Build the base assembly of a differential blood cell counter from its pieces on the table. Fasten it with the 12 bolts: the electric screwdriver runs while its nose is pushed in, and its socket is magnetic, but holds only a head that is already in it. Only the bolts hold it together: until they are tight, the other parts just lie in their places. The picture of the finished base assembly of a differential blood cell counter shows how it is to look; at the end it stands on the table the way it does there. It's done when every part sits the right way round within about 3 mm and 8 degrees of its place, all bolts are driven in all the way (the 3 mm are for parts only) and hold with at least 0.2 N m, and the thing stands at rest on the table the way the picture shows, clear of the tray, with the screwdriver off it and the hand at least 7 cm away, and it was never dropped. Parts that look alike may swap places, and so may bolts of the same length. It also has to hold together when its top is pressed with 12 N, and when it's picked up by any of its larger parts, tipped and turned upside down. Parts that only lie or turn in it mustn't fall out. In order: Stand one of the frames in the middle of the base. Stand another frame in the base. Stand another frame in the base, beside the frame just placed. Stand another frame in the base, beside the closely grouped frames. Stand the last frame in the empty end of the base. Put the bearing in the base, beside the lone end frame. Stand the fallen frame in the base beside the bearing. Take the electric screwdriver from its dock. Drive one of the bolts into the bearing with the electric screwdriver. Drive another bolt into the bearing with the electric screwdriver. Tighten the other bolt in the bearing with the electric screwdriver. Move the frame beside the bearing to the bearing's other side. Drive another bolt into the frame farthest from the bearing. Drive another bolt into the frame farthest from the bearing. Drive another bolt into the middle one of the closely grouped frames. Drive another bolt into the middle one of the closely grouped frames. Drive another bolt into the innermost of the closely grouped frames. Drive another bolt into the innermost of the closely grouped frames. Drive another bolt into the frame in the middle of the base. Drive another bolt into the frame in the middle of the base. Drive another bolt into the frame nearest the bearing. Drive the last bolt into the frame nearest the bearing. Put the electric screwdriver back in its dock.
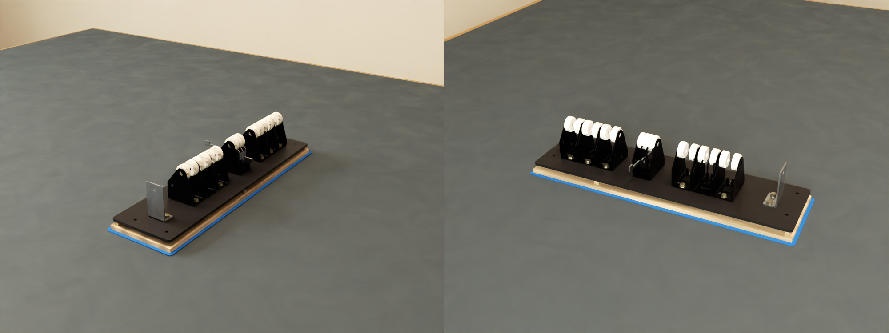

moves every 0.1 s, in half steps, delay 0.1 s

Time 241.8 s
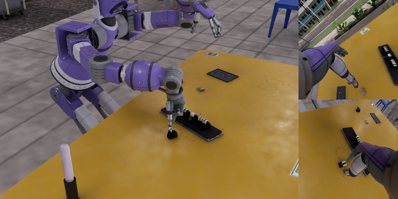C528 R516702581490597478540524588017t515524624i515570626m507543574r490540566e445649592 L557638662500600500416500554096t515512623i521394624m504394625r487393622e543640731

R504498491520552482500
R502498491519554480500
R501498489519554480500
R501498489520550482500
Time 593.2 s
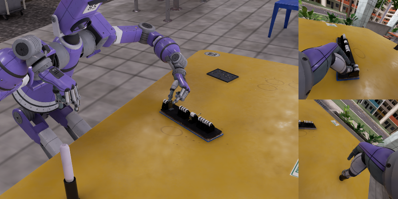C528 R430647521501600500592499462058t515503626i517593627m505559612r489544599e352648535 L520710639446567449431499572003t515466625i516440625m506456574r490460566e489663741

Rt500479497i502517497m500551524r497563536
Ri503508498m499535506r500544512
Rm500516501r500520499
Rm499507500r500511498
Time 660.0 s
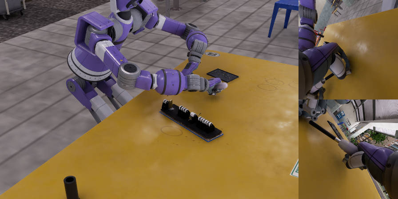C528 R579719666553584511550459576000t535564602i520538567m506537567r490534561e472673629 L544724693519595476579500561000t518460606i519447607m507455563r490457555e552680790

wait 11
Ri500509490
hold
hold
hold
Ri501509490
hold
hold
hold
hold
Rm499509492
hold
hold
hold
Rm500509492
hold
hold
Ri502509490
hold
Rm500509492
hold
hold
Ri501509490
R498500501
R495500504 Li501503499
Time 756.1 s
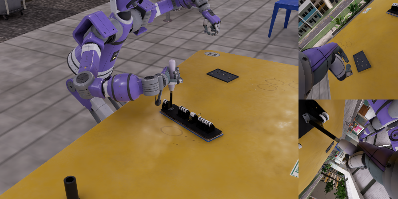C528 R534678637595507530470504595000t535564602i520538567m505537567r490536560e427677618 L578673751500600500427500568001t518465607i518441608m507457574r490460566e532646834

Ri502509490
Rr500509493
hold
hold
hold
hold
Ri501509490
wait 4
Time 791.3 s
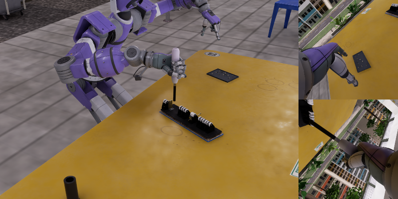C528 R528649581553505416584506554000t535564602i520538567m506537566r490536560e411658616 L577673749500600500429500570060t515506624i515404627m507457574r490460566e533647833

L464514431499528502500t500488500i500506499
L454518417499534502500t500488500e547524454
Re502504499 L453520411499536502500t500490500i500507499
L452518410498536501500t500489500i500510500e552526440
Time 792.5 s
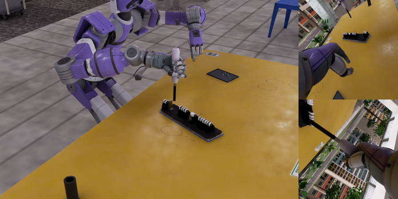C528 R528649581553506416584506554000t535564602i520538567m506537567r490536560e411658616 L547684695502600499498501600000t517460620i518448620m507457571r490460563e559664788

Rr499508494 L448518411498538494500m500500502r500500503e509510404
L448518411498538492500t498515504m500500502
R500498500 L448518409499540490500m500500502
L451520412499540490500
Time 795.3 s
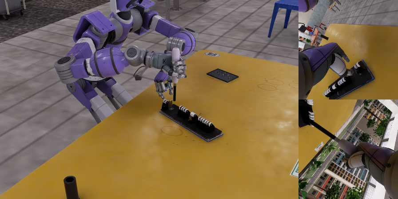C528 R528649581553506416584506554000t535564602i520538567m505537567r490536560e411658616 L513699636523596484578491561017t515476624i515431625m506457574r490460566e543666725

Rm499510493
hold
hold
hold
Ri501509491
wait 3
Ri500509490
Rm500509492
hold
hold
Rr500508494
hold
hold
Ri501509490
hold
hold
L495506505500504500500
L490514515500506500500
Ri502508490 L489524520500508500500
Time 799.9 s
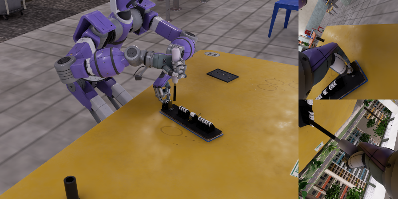C528 R528649581553506416584506554000t535564602i520538567m506538567r490536560e411658616 L511708639521596483582492557005t515469624i516440625m506457572r490460564e543672728

Lt500491498m500500497r500500497
Li501509497m500500497r500500497
Rr499508494 Lm500500497r500500497
Lt501491498m500500497
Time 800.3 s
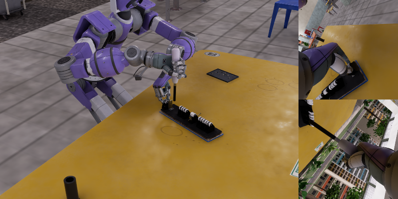C528 R528649581553506416584506554000t535564602i521538567m505537566r490536560e411658616 L511708639521596483582492557005t515469624i516440625m506456567r490459559e543672728

Lm500500497r500499497
Ri501509490m500510492 Lm500500497
hold
Lm500499498r500499499
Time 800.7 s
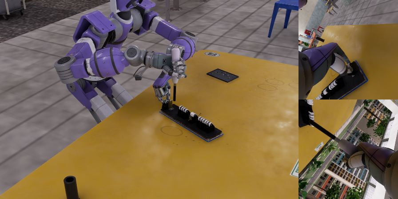C528 R528649581553506416584506554000t535564602i520538567m505537566r490536560e411658616 L511708639521596483582492557005t515469624i516440625m507456564r490459556e543672728

Lr500498499
Ri500509490 Li501508498
hold
hold
hold
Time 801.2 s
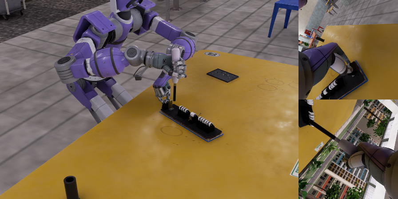C528 R528649581553506416584506554000t535564602i520538567m505537566r490536560e411658616 L511708639521596483582492557006t515468624i515440626m507455563r490457555e543672728

hold
Rm500510492
L500498500
Ri501509490 L500486500
L500468500
L498444501
L499430496499500498500e505456488
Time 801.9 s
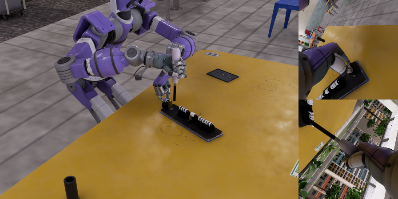C528 R528649581553506416584506554000t535564602i520538567m505537566r490536560e411658616 L511704639521596483582492557006t515468624i515440626m507455563r490457555e544669727

L508432475497498497500e500444477
L516442452495496495500e491434467
Ri502509490 L522458436495494495500t502492497e482432464
L523466433492494494500e476436465
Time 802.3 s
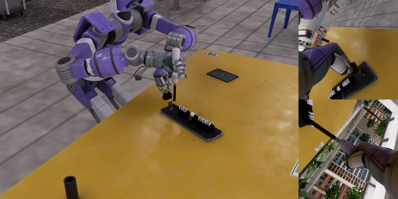C528 R528649581553506416584506554000t535564602i520538567m505537566r490536560e411658616 L514691632524595481581491558006t515468624i515440626m507455563r490457555e542656721

L520480447492494494500e478456473
L513490465t500492498
L508498483498498499500
hold
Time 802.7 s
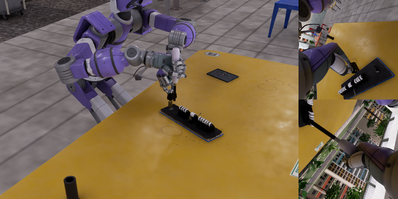C528 R528649581553506416584506554000t535564602i520538567m505537566r490536560e411658616 L517687623527594479578491561006t516468624i515440626m507455563r490457555e538650716

L500498500498500499500
Ri501509490
hold
hold
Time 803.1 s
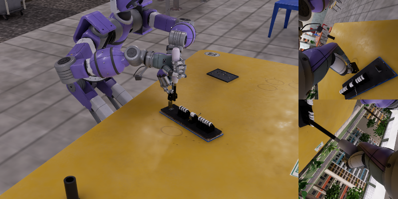C528 R528649581553506416584506554000t535564602i520538567m505537566r490536560e411658616 L517687622528594478578491561006t516468624i515440626m507455563r490457555e538650717

Rm500510493
hold
Li501509497
Ri500509490
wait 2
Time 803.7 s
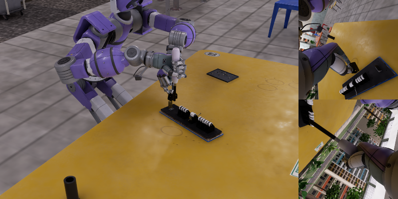C528 R528649581553506416584506554000t535564602i520538567m506537567r490536560e411658616 L517687622528594478578491561006t515469624i516440625m507455563r490457555e538650717

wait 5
Ri501509490
Rm500509492r499507493
hold
hold
hold
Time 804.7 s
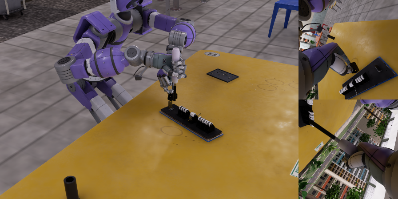C528 R528649581553506416584506554000t535564602i520538567m506537566r490536559e411658616 L517687622528594478578491561006t515469624i516440625m507455563r490457555e538650717

Ri502509490r500508494
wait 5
Ri501509491m500510493
L505508505e506490507
L514518513502500499500e514486513
Ri500509490r499508494 L524526520e520488519
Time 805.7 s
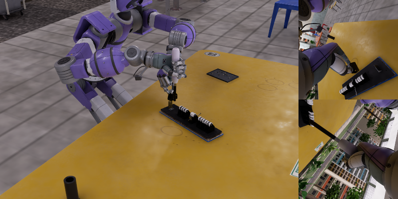C528 R528649581553506416584506554000t535564602i520538567m506537567r491536559e411658616 L518688623528594478578491562006t515469624i516440625m507455563r490457555e540648718

L530534525502502499500e522496525
L529540521502502499500
L519550516
L508550508
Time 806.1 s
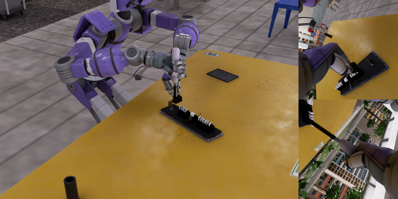C528 R528649581553506416584506554000t535564602i520538567m506537567r490536559e411657616 L524696627528594479579490561006t515469624i516440625m507455563r490457555e543650722

L503546503e502518501
L500534500
L500522500
L500514500
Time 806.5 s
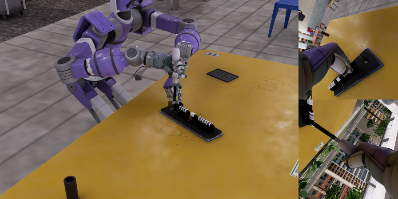C528 R528649581553506416584506554000t535564602i520538567m506537567r490536559e411658616 L524705628528594479579490561006t515469624i516440625m507455563r490457555e543654722

L500514500
L498510501
Ri501508490
Rm499509492
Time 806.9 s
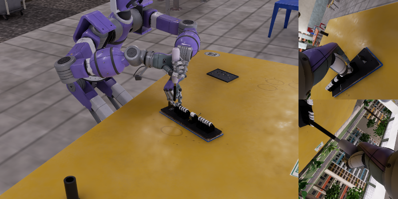C528 R528649581553506416584506554000t535564602i520538567m506537567r490536559e411658616 L524707628528594479579490561006t515469624i516440625m507455563r490457555e543655722

hold
hold
Rr499508495
hold
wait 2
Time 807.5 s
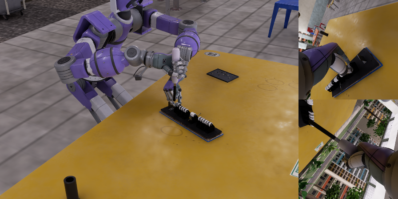C528 R528649581553506416584506554000t535564602i520538567m505537566r490536560e411658616 L524707628528594479579490561006t515469624i516440625m507455563r490457555e543655722

hold
hold
Ri502509490
Rm500510493r499508494
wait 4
Ri501509491 Lt500491498
hold
hold
Rm501509492
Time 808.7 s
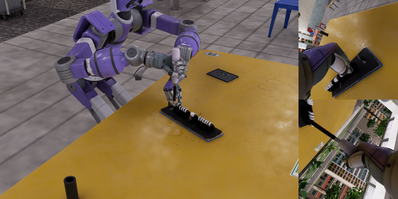C528 R528649581553506416584506554000t535564602i520538567m505538567r490536560e411658616 L524707628528594479579490561006t515469624i516440625m507455563r490457555e543655722

hold
L500500500
Ri500509490 L502502499
Rr500507493 L501504498
Rm499510492
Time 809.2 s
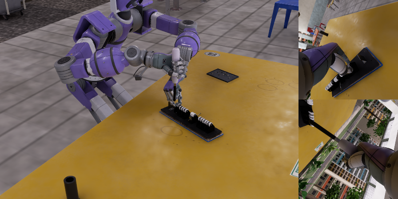C528 R528649581553506416584506554000t535564602i520538567m506537567r490536560e411658616 L525707628528594479579490561006t515469624i516440625m507455563r490457555e543655722

L499502498
L499504498
L499504496
hold
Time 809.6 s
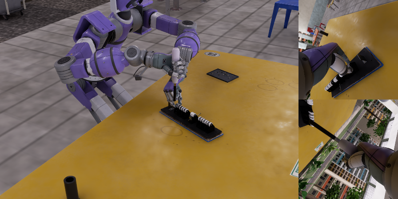C528 R528649581553506416584506554000t535564602i520538567m505537566r491536559e411658616 L524708627528594479579490561006t515469624i516440625m507455563r490457555e543656722

Li501508498
L500502500
hold
Ri501508490r499508494 L500502500
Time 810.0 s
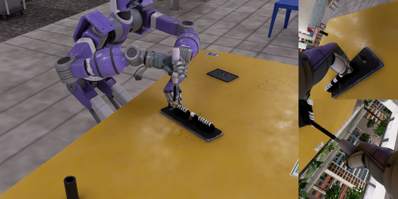C528 R528649581553506416584506554000t535564602i520538567m505537566r490536559e411658616 L524708627528594479579490561006t515468624i515440626m507455563r490457555e542656722

L500502500
L501504502
hold
L500500500
hold
Ri502509490
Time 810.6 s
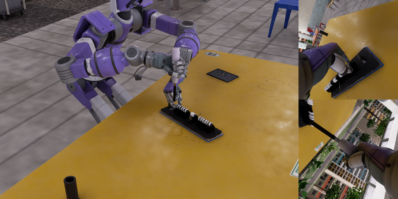C528 R528649581553506416584506554000t535564602i520538567m505537566r490536559e411658616 L524708627528594479579490561006t515468624i515440626m507455563r490457555e542656722

hold
hold
Rm500510493 L500500500
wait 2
Ri501509491 Lt501491497
Lt501494498i501506498
Lt500498500i500502500
Lt500501500i500499500
Ri500509490 Lt500501500i500499500
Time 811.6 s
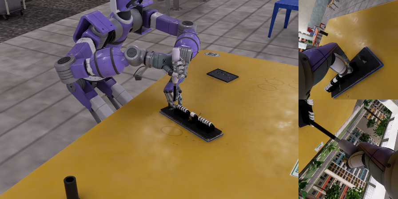C528 R528649581553506416584506554000t535564602i520538567m505537567r490536559e411658616 L524708627528594479579490561008t515470624i515439626m507455563r490457555e542656722

Lt500502500i500498500
Lt500502500i500497500
Lt500506500i499493500m500500502r500501502
Rr499508494 Lt500505500m500501505r500502506
Rm500509492 Lt500503500i500496499m500503506r500503506
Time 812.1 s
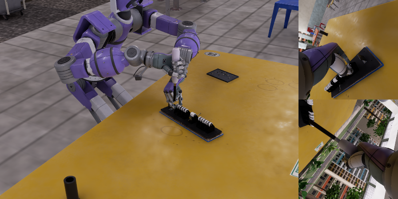C528 R528649581553506416584506554000t535564602i520538567m505537567r490536560e411658616 L524708627528594479579490561016t515475624i515432626m507456566r490458559e542656722

Lm500501506r500502506
Lr500501505
Lm500499504
Ri501509490 Lr500500502
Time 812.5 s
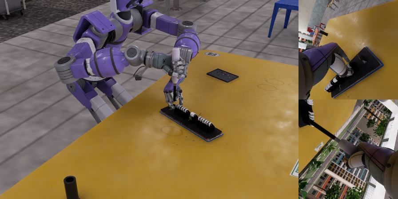C528 R528649581553506416584506554000t535564602i520538567m505537566r490536560e411658616 L524708627528594479579490561017t515476624i515431625m507457572r490460565e542656722

hold
Lm499500502
hold
hold
Ri502508490
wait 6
Ri501509490
Rm500510493r500508494
hold
Ri500509491
hold
hold
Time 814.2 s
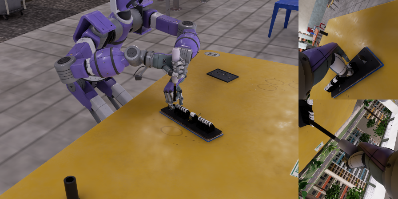C528 R528649581553506416584506554000t535564602i520538567m506538567r490536560e411658616 L524708627528594479579490561017t515476624i515431625m506457574r490460566e542656722

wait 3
Rr499508494
hold
Ri501508490
hold
Rm500509492
hold
hold
L498494501
L497482503
L497474505
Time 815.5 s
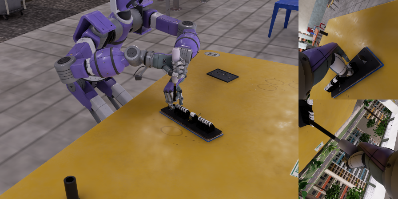C528 R528649581553506416584506554000t535564602i520538567m506537566r490536560e411658616 L524708627528594479579490561017t515476624i515431625m506457574r490460566e543655722

L497472505
Rm499510492 L497478503
L496488501
hold
